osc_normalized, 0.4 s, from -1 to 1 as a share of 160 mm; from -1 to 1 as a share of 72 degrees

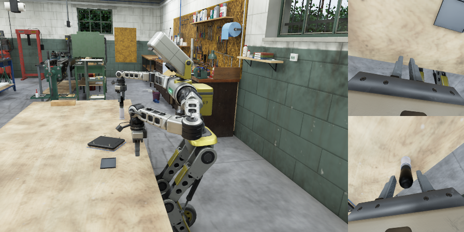R 394 -644 922, -1 0 -100, -50 -87 0, 55. L 330 309 871, 1 0 -100, 0 -100 0, 17. Base. Camera 400 1490 1395, -20 -94 -28, -98 20 2

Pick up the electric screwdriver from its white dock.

[-0.003, 0.001, -0.154, 0.000, 0.000, 0.000, 0.00, 0.000, 0.000, 0.000, 0.000, 0.000, 0.000, 0.69, 0.000, 0.000, 0.000]
